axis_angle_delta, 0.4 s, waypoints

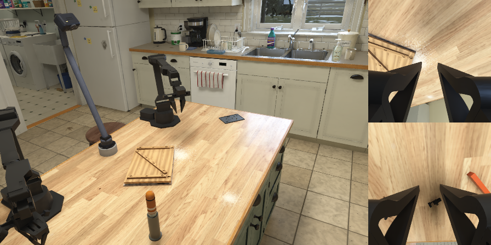R 316 -602 89, -2 -2 -100, 100 -3 -2, 34. L 302 287 195, 21 -16 -97, 64 77 1, 26. Camera 1051 -849 784, -48 76 -44, 86 51 -5

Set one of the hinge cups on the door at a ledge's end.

right position: -1.2 -6.6 -0.5; rotation: -0.02 -0.01 -1.00 39.5
left position: 0.0 0.0 0.0; rotation: -0.69 0.46 0.56 0.1
